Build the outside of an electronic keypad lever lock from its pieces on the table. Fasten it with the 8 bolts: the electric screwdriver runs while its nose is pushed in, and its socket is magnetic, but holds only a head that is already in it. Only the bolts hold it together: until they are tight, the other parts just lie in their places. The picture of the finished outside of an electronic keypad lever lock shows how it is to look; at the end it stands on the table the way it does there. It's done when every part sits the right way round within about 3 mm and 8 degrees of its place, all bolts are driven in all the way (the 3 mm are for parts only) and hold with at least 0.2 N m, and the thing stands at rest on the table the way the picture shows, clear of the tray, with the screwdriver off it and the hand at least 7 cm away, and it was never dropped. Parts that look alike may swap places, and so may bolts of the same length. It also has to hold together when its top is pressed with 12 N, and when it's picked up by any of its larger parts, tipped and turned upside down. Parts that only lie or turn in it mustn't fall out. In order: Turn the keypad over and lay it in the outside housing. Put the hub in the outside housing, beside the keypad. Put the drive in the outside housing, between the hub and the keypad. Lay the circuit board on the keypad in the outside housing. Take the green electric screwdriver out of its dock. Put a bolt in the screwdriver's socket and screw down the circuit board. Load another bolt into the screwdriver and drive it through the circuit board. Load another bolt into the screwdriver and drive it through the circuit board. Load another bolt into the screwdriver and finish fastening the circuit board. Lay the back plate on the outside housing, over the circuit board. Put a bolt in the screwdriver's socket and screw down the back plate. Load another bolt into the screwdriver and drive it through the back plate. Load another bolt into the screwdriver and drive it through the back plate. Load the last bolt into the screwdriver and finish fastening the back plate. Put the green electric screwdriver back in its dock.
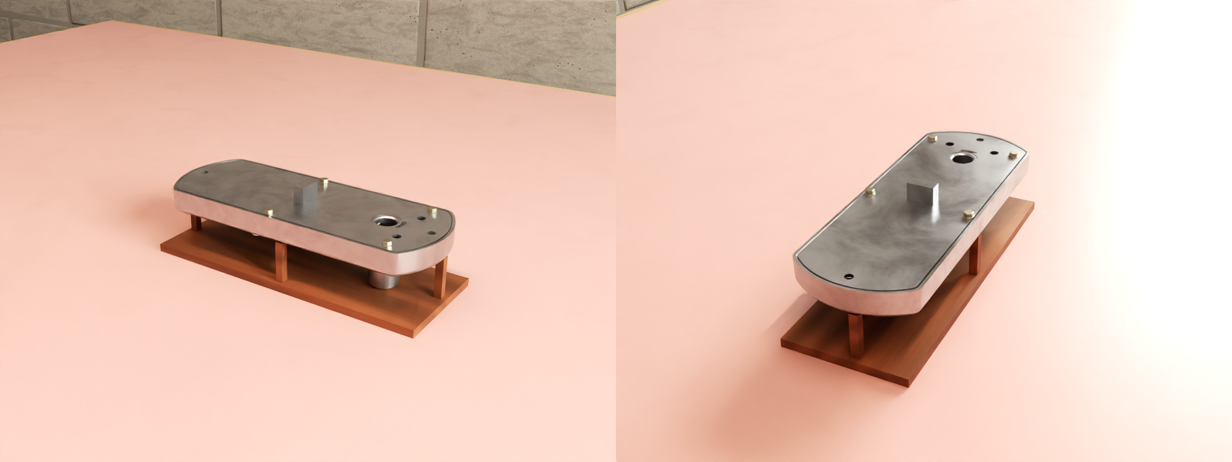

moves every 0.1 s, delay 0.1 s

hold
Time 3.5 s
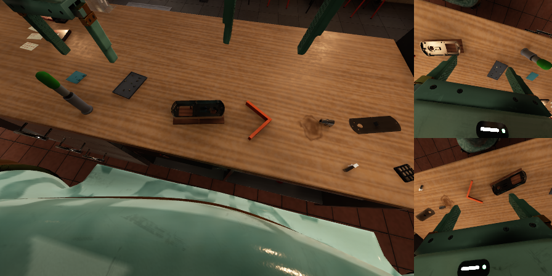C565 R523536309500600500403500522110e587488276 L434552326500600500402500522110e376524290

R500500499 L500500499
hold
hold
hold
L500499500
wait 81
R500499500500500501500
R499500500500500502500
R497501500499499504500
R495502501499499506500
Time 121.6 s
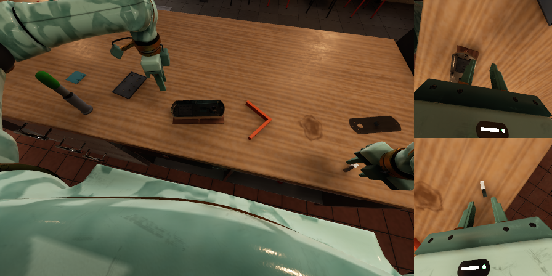C565 R621613275527595515548500412036e636533206 L460595346499600500489500599033e397538311

R499507497
hold
hold
R500500500
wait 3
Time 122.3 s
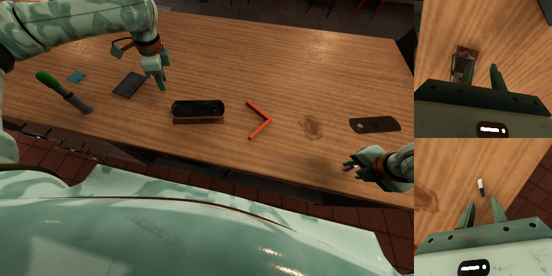C565 R621616274527595515547500412036e636534207 L460595346499600500489500599033e397538311

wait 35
R501501500
R503503501
R505507502500501501500
R506511503501501501490
R505514502501501500500
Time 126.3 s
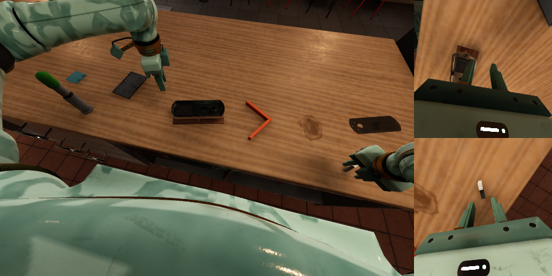C565 R622617275527595515547501412036e636535207 L460595346499600500489500599033e397538312

R503514501
R501511501
R499508500
R499505499
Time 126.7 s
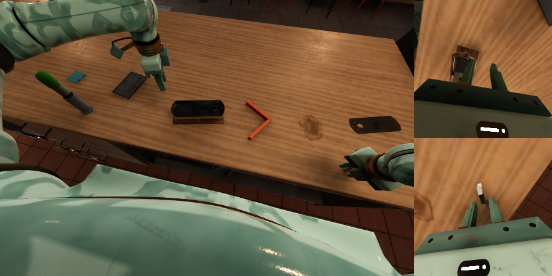C565 R624623276527595515546501411026e636538208 L460595346499600500489500599033e397538311

R500503499500500500503
hold
R500500500500500500496
R499500500500500500470
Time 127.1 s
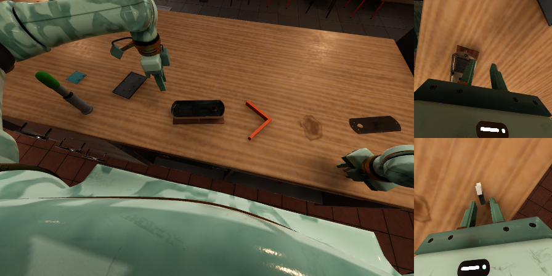C565 R624625276527595515546501411029e636539209 L460595346499600500489500599033e397538311

hold
hold
hold
hold
hold
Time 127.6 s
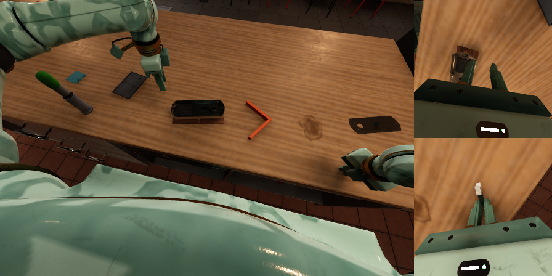C565 R624625276527595515546501411008e636540209 L460595346499600500489500599033e397538311

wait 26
R500498499 L501499500
R500495500 L504499500500499500500
R499490501 L508497499499497499500
R497483501 L515495499499494499500
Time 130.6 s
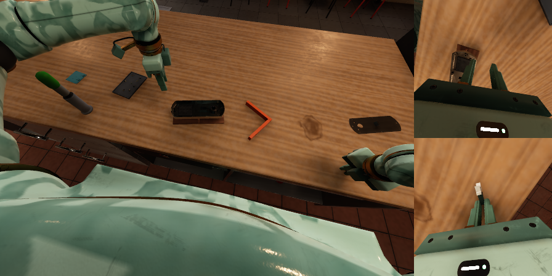C565 R624624276527595515546501411008e636539209 L462595346499600500488500599033e398538312

R495476503 L523493499499492499500
R493471507501499501500 L530491499498489498500
R489470511502498504500 L534490499497487497500
R482473515504496507500 L537489499497487497500
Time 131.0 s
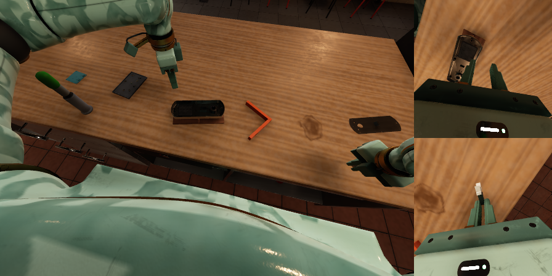C565 R621613278525595517547503412008e636536208 L473591346502600497473503596033e405536316

R475478521506493510500 L539488499497487497504
R469485527508490513500 L539488499498487497500
R464490531510489516500 L538489499498487497500
R461492533511489517500 L538489499497486497500
